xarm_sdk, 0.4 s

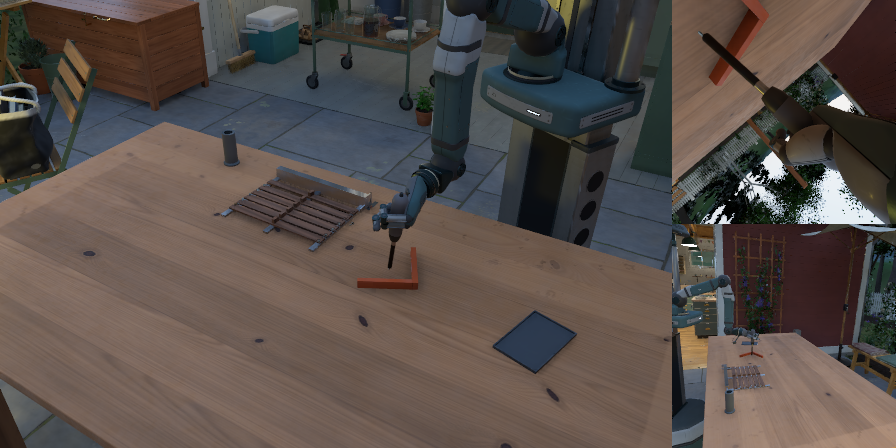R 619 115 171, 93 -36 -2, 35 91 -19, 0, tips 35 64 102, 20 38 67, 5 36 68. Base. Camera 1239 1015 880, -43 -71 -55, -85 52 -1
arm.set_servo_cartesian([619.2, 114.8, 171.0, -96.3, 78.8, -117.6])
arm.set_gripper_position(0)
arm.move_thumb(35.0, 64.2, 102.5)
arm.move_index(19.8, 38.2, 67.3)
arm.move_middle(5.4, 35.8, 68.5)
base.move(0.0, 0.0, 0.0)

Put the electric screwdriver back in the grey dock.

arm.set_servo_cartesian([619.0, 114.9, 171.5, -97.8, 78.8, -119.0])
arm.move_thumb(34.8, 65.8, 102.0)
arm.move_index(20.0, 45.3, 57.4)
arm.move_middle(6.3, 43.1, 56.8)
base.move(-0.1, 0.0, 0.0)
